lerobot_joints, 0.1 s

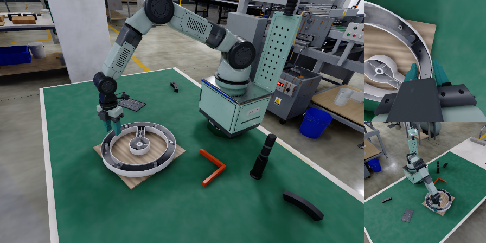R joints 22 61 14 86 -20 35 -33, 533 -155 58, 0 0 -100, 56 -83 0, 42. Camera 659 572 616, -45 -68 -58, -85 52 6
{"j1.pos": 22.1, "j2.pos": 61.0, "j3.pos": 13.5, "j4.pos": 86.1, "j5.pos": -20.1, "j6.pos": 35.2, "j7.pos": -32.8, "grip.pos": 45}

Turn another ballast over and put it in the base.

{"j1.pos": 24.3, "j2.pos": 58.4, "j3.pos": 14.2, "j4.pos": 89.9, "j5.pos": -21.2, "j6.pos": 34.3, "j7.pos": -34.0, "grip.pos": 45}
